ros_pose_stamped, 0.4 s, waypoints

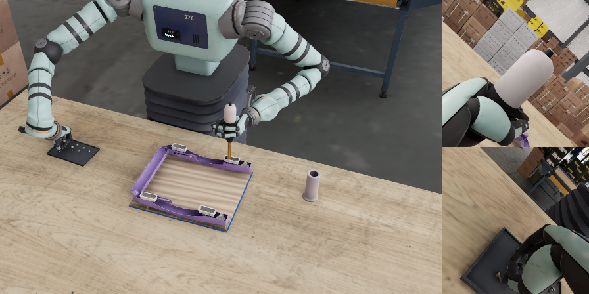R 439 -293 9, 0 -5 -100, -100 5 0, 0, tips 15 33 90, 16 44 91, 6 37 54. L 351 221 183, 50 -86 2, -86 -50 4, 0, tips 13 -31 102, 17 -36 103, 4 -35 101. Base. Camera 1477 688 1132, -71 -28 -64, -37 93 1
right_pose: {position: {x: 0.4391, y: -0.2930, z: 0.0090}, orientation: {x: 0.689, y: -0.724, z: 0.019, w: 0.019}}
right_gripper: {position: 0.0000}
right_thumb: {thumb_x: 0.0149, thumb_y: 0.0332, thumb_z: 0.0901}
right_index: {index_x: 0.0159, index_y: 0.0436, index_z: 0.0914}
right_middle: {middle_x: 0.0056, middle_y: 0.0375, middle_z: 0.0544}
left_pose: {position: {x: 0.3509, y: 0.2207, z: 0.1835}, orientation: {x: 0.614, y: -0.339, z: 0.611, w: 0.367}}
left_gripper: {position: 0.0000}
left_thumb: {thumb_x: 0.0127, thumb_y: -0.0310, thumb_z: 0.1018}
left_index: {index_x: 0.0172, index_y: -0.0365, index_z: 0.1030}
left_middle: {middle_x: 0.0035, middle_y: -0.0354, middle_z: 0.1008}
base: {forward: 0.0000, left: 0.0000, turn_left: 0.000}

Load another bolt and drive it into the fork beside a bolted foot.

right_pose: {position: {x: 0.4396, y: -0.2934, z: 0.0139}, orientation: {x: 0.689, y: -0.724, z: 0.019, w: 0.019}}
right_thumb: {thumb_x: 0.0163, thumb_y: 0.0434, thumb_z: 0.0844}
right_index: {index_x: 0.0189, index_y: 0.0321, index_z: 0.0829}
right_middle: {middle_x: 0.0056, middle_y: 0.0374, middle_z: 0.0534}
left_pose: {position: {x: 0.3511, y: 0.2210, z: 0.1825}, orientation: {x: 0.613, y: -0.338, z: 0.612, w: 0.368}}
left_thumb: {thumb_x: 0.0170, thumb_y: -0.0480, thumb_z: 0.0959}
left_index: {index_x: 0.0145, index_y: -0.0152, index_z: 0.0891}
left_middle: {middle_x: 0.0037, middle_y: -0.0352, middle_z: 0.1009}
